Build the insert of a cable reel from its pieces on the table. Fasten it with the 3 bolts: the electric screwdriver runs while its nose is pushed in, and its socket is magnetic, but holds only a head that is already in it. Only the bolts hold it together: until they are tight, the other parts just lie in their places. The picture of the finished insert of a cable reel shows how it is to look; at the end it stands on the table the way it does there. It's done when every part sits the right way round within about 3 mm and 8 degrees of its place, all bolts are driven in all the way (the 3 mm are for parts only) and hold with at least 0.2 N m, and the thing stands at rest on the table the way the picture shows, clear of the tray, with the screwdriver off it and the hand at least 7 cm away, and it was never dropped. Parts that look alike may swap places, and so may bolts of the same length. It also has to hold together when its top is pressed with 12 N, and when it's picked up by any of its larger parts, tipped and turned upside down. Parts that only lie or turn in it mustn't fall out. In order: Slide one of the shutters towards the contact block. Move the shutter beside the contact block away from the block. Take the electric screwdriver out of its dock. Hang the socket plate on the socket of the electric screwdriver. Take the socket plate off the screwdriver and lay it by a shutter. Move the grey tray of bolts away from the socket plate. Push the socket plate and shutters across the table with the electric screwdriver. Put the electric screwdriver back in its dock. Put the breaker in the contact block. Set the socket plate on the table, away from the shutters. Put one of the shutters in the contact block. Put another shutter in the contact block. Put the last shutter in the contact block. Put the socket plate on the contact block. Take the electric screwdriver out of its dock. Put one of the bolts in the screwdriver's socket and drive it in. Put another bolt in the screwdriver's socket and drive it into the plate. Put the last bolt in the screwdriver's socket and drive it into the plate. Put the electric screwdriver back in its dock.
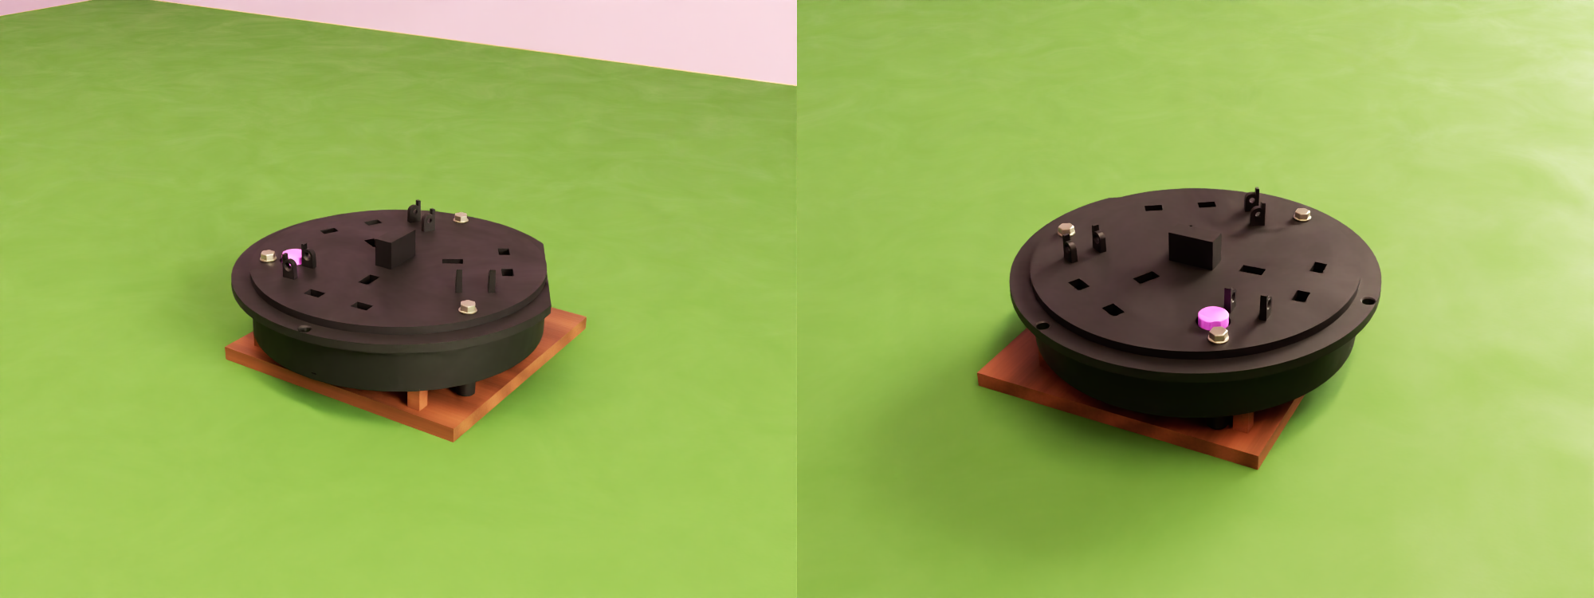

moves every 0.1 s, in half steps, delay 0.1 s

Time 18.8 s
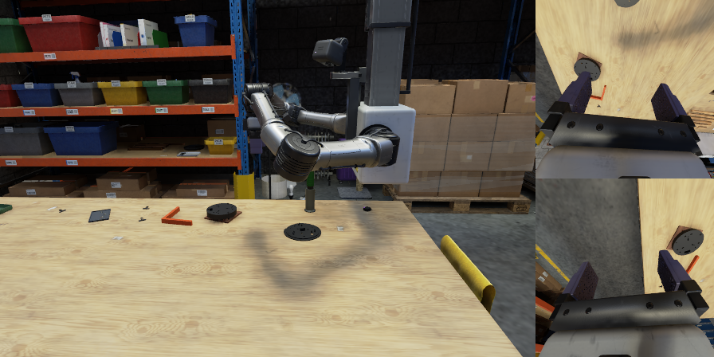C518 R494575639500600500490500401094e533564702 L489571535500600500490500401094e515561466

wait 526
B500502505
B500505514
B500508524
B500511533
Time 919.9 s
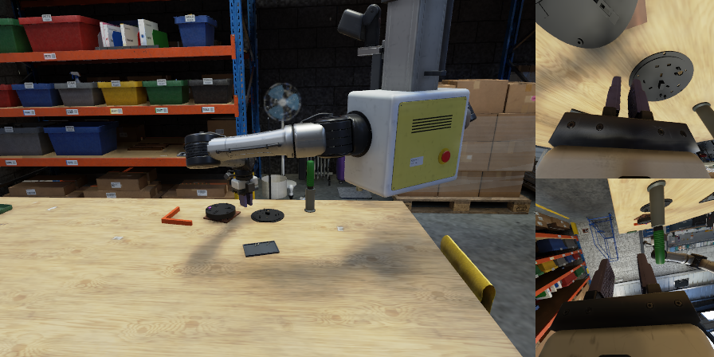C518 R586611613409542498502500400038e701555609 L475635568502600499581499559015e449562496

hold
hold
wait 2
B502500505
B505498513
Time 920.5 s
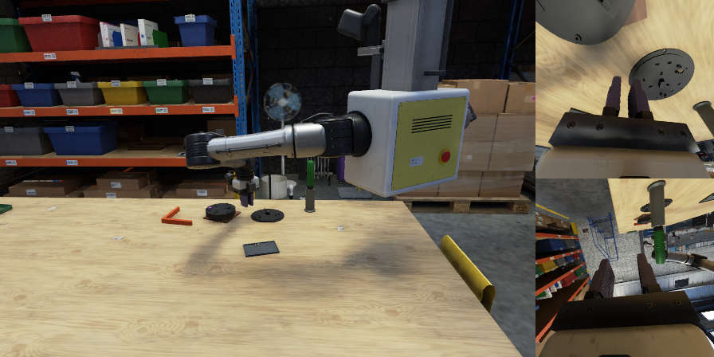C518 R586611613410543498502500400038e700555609 L475635568503600499580498559015e449562495

B507495523
B511492533
B514490542
L498500501 B517488550
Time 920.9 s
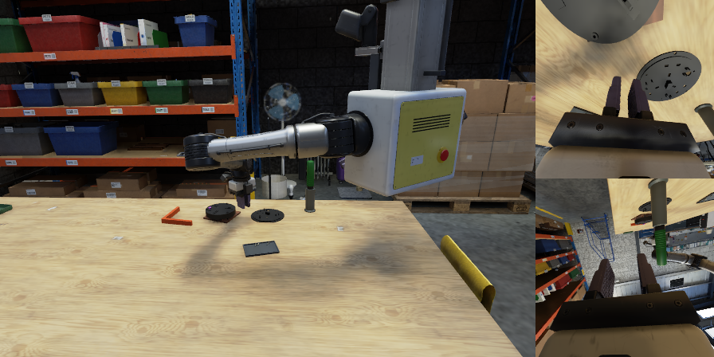C518 R578611616410543491510500400038e690555623 L471635562503600499576499565015e450562487

B519486558
B521483565
B522480570
B523477575
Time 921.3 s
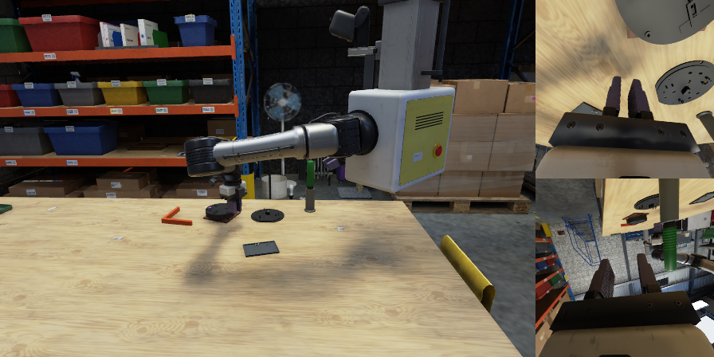C518 R558611621413542475527500404038e667555649 L463635549503600500563499578015e457562470

B523474579
B522471581
R500500500 B521470583
B520469583
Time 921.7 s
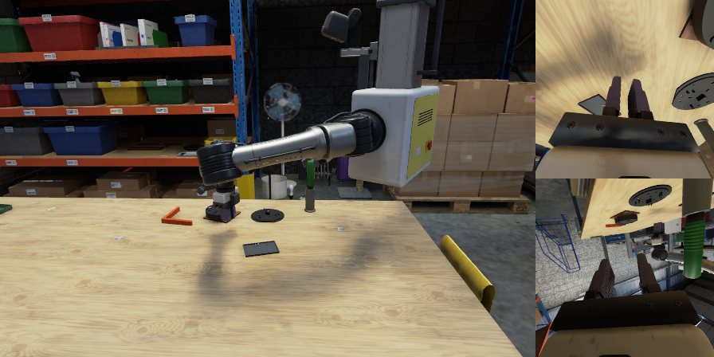C518 R536611623421542456549500413038e635555677 L460635531502600501543498590015e473562453

B517468581
B514468579
B512469576
B509471572
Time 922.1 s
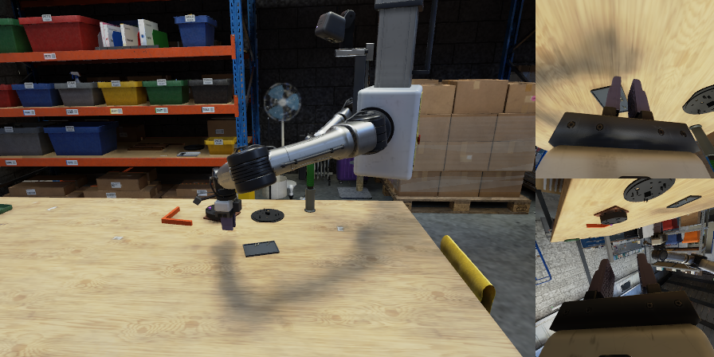C518 R516611620434543438568500427038e601555695 L464635513502600501520498598015e496562440

B507473567
B505476559
B503479552
B502482544
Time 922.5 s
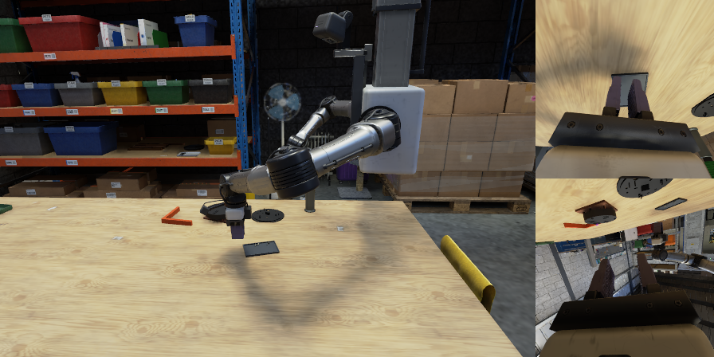C518 R504611614447542427581500441038e574555703 L473635499502600502501498600015e518562433

B501486535
B500490526
B500494516
hold
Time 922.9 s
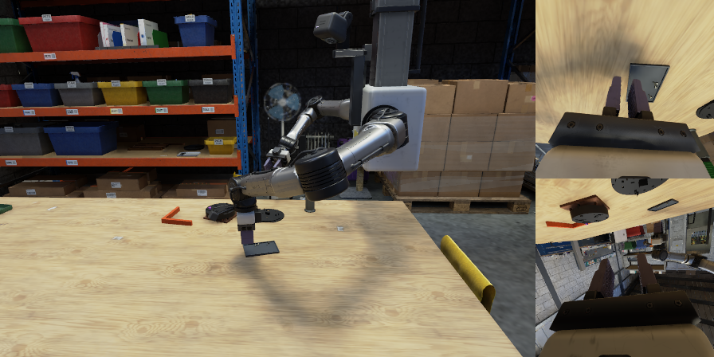C518 R499611609454543422586500450038e563555705 L480635492502600502492498600015e529562431

hold
hold
hold
hold
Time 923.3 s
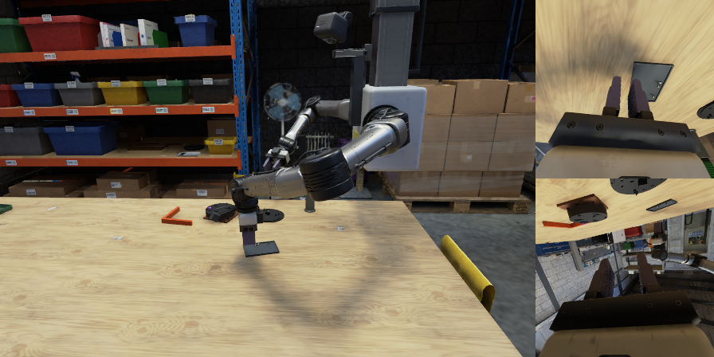C518 R499611609454542422587500450038e563555705 L481635491502600502491499600015e529562431

hold
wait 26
R496500501501502498500 L501500504500500500505
R485500502505504495500 L502500515500504500500
R470498504511508490500 L504500530500508500500
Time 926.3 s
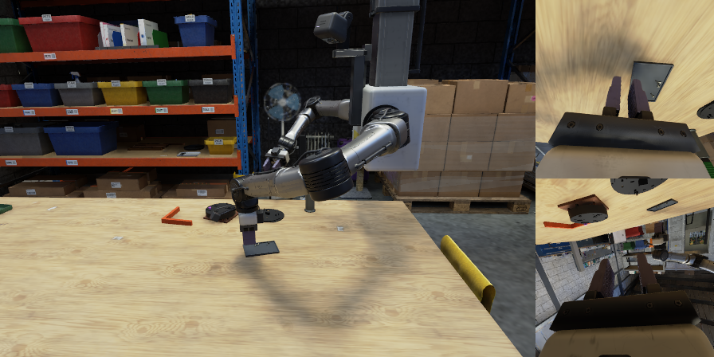C518 R498611609454544423586500449038e562554705 L481635493502600502492499600015e528562432

R447498506519516482500 L507502552500514500500
R426498507527522476500 L512502572500518500500
R408496511533526470500 L515502589500524500500
R398492516536530466500 L517500600499526502500
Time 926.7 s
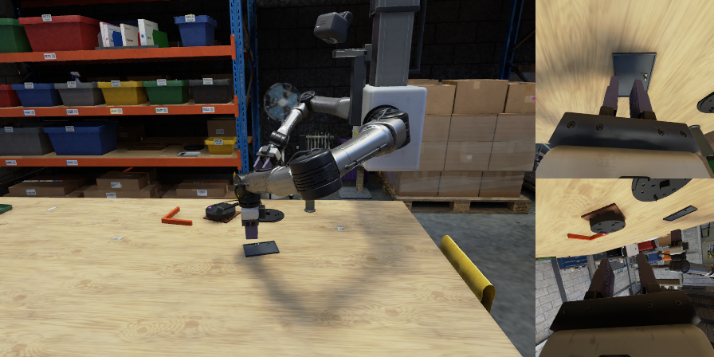C518 R483611611453564439577496436038e548543697 L483636507502600501505499600020e521564439

R396490518538532467500e415432421 L517500606499526502500e445506566
R405492516535530468500e428466429 L519502607500526500500
R423496510530526473500e441496443 L521504607500528500500
R442496507524518480500 L520504609502528501500
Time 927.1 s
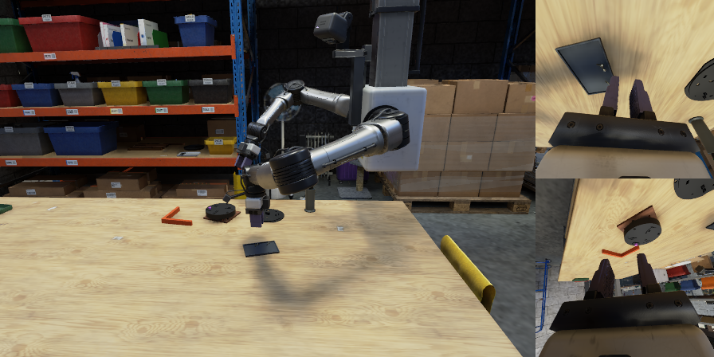C518 R463609614461586468561498421038e533534682 L487636529502600500525499597020e510565455

R464500505514512487500 L520506609502528501500
R481500503508506494500 L521506607500526500500
R493500502 L521506605499526502500
R498500501 L521506605499526502500
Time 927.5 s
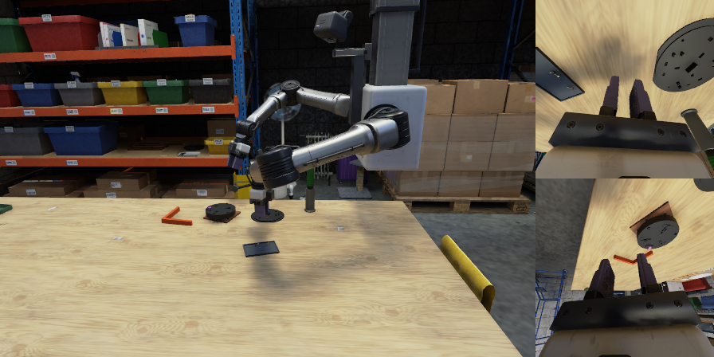C518 R458609615465591476556500417038e528533677 L492637552501600500544500590020e502569474

L523506601502526501500
L522508595502524501500
L517512577500520500500
L512514557500514500500
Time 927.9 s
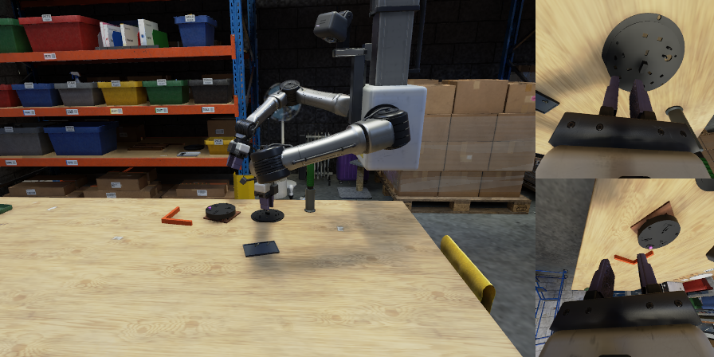C518 R458609615465591476556500417038e528533677 L496639572501600500559499581020e498572493

L506514533500508500500
L500512515
L499508504502502501500
L499504502
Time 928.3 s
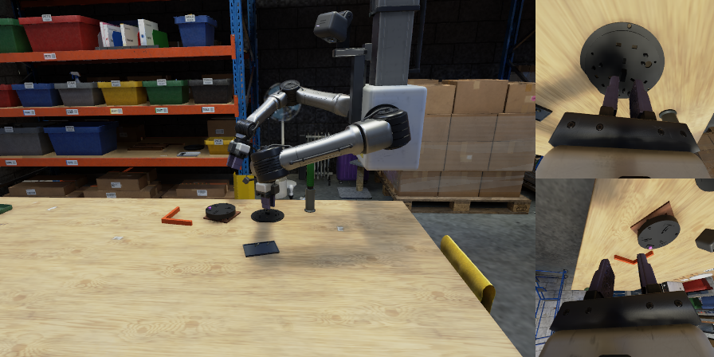C518 R458609615465591476556500417038e528533677 L497642577501600500562499578020e498574498

hold
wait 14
L498502499
L498508499
L498516499
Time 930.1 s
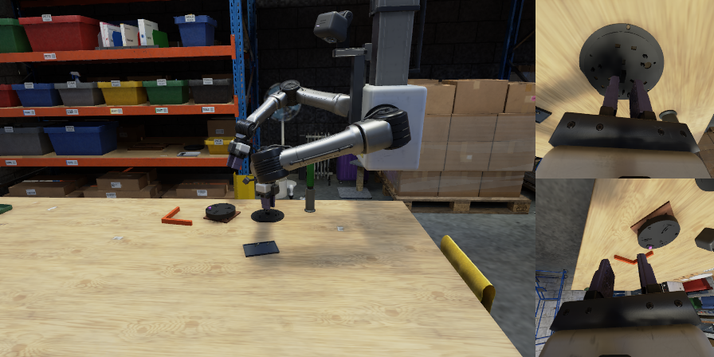C518 R458609615465591476556500417038e528533677 L497642577501600501562499578020e499574498

L498522499
L498524499
L499526498
L499520498
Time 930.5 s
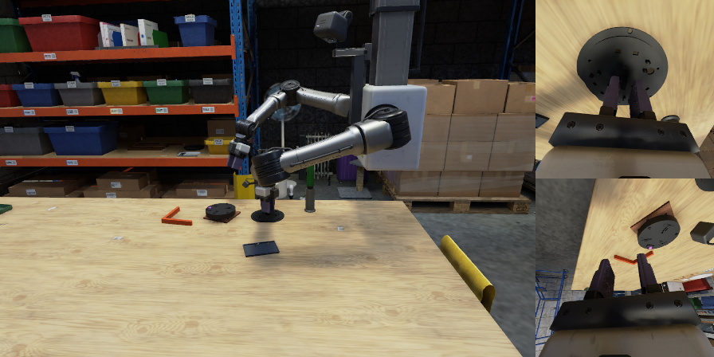C518 R458609615465591476556500417038e528533677 L496647577501600501562499578020e499577498

L498514499
hold
L500502500
hold
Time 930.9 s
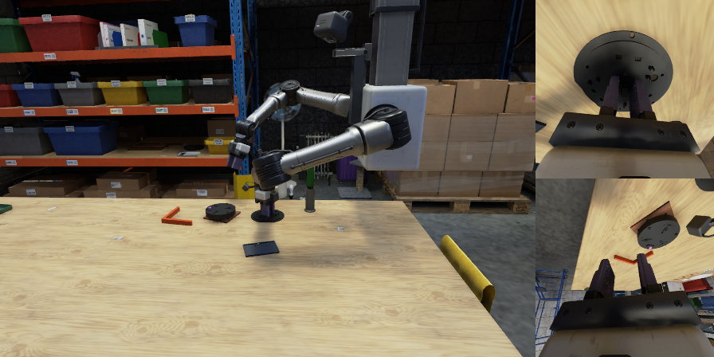C518 R458609615465591476556500417038e528533677 L496650577501600501562499578020e500578498

L501500498498498501480
hold
L499500502500500500500
hold
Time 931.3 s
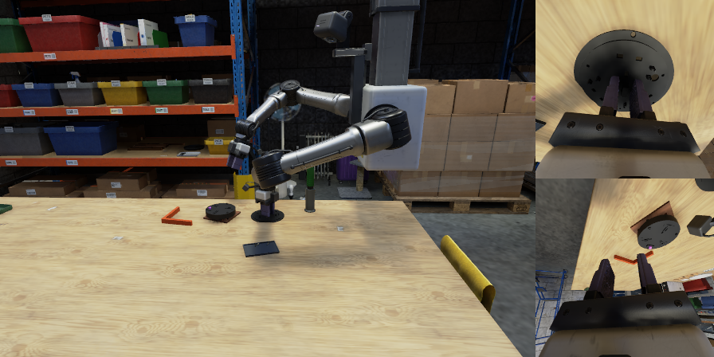C518 R458609615465591476556500417038e528533677 L496650576500600500562500579016e500578499

L500500500
hold
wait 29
L500498500
L500492500
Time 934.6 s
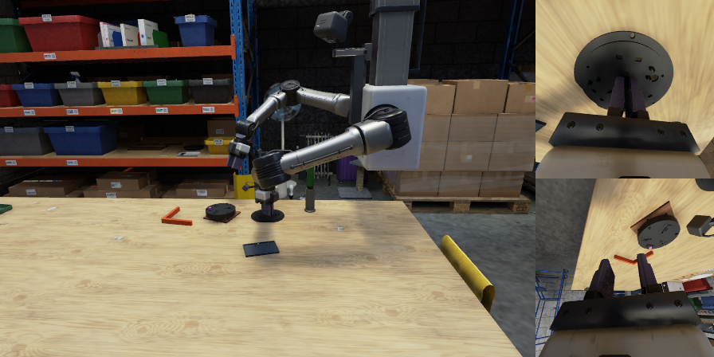C518 R458609615465591476556500417038e528533677 L496649576501600500562500579007e500578499

L496486499500498500500
L490480499500490500500
L479476501500478500500e494484498
L465474501500464500500
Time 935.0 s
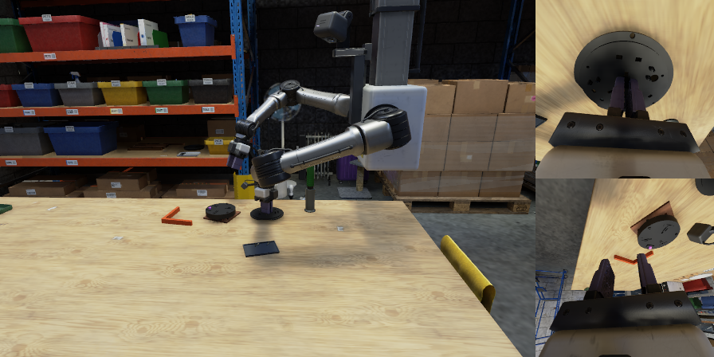C518 R458609615465591476556500417038e528534677 L494646576501600500555500583007e499576498

L450474501500450500500
L439476502500438500500
L433480503500430500500
R500500500 L429480502500428500500
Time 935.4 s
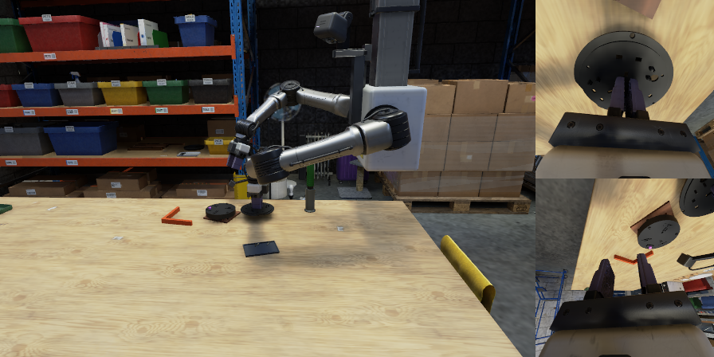C518 R458609615465591476556500417038e528534678 L482641577501600500515500599007e498575499

L429478502499428502500e498490516
L429478504499426502500
L429478504499426502500
L429480502500426500500
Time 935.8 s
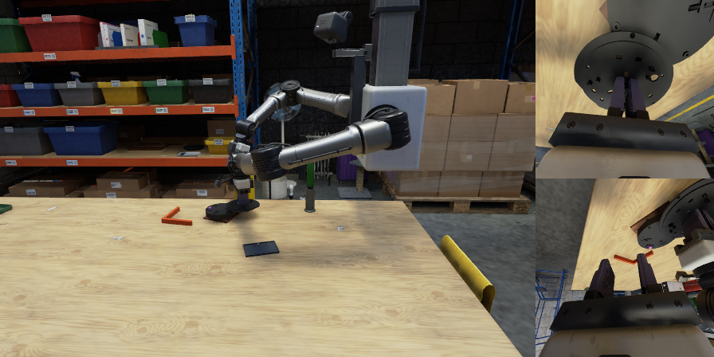C518 R458609615465591476556500417038e528534677 L466636577500600500461500592007e498573504

L429482502500428500500
L431484502499430502500e499488541
L439486504499436502500
L449492503499448502500
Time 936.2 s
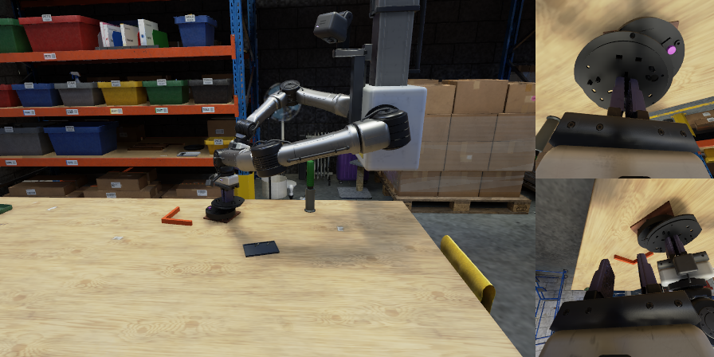C518 R458609615465591476556500417038e528533677 L452633578500600500421500561007e498572512

L463504500499462502500
L477514500499476502500
L489518501500488500500
L496518501
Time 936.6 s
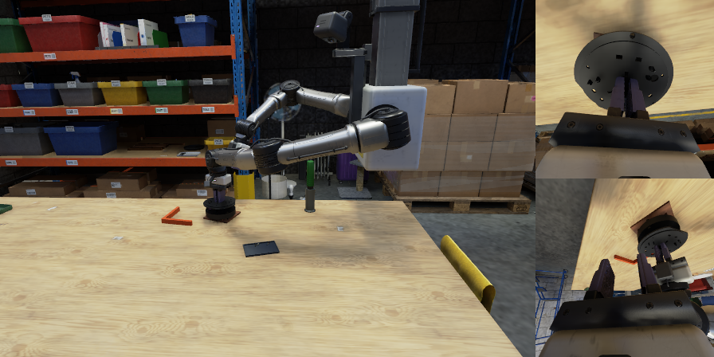C518 R458609615465591476556500417038e528533677 L446635578500600500410500543007e499573518

L499516502
L502514501
L502508501
hold
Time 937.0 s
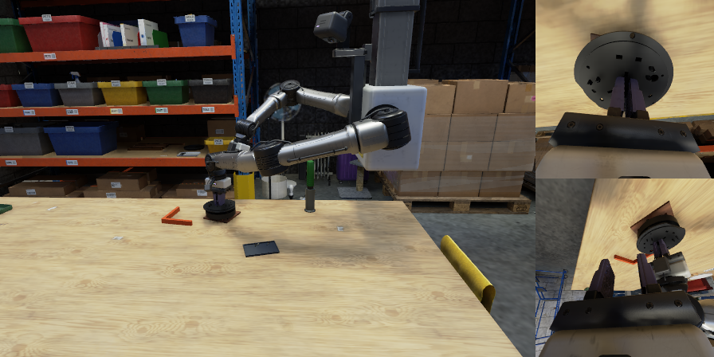C518 R458609615465591476556500417038e528533677 L446638578500600500410500543007e500574519

hold
hold
L500500500
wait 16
L499498502
L499498502502500501500
hold
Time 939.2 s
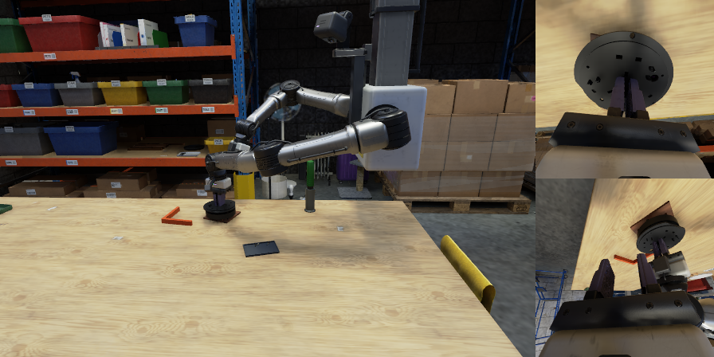C518 R458609615465591476556500417038e528533677 L446638579500600501410500543007e500574519

hold
hold
hold
hold
hold
hold
hold
hold
hold
hold
hold
hold
hold
hold
hold
hold
hold
hold
hold
hold
hold
L500498500
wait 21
L499500502
hold
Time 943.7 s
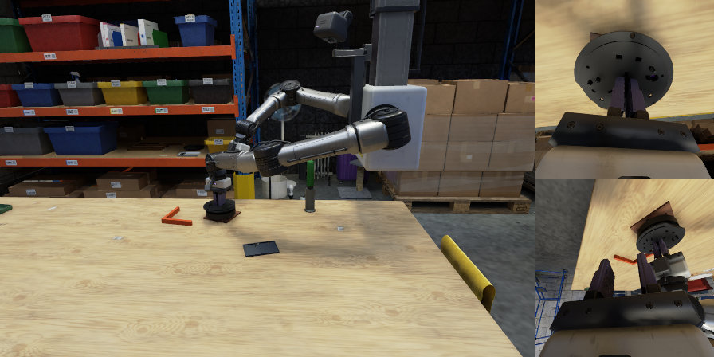C518 R458609615465591476556500417038e528533677 L446637579500600501410499543007e500574519

L499498502
L500498500
hold
hold
